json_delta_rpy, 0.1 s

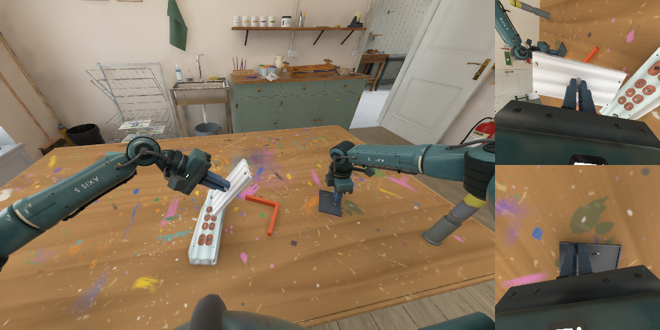R 509 -442 778, -5 -21 -98, -97 25 -1, 6. L 471 -16 948, -1 -79 -62, -1 62 -79, 6. Base. Camera 115 -16 1280, 79 -15 -60, -18 -98 0

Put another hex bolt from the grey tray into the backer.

{"right": {"position": {"x": 0.1, "y": 0.1, "z": 6.0}, "grip": 0.00}, "left": {"grip": 0.00}}
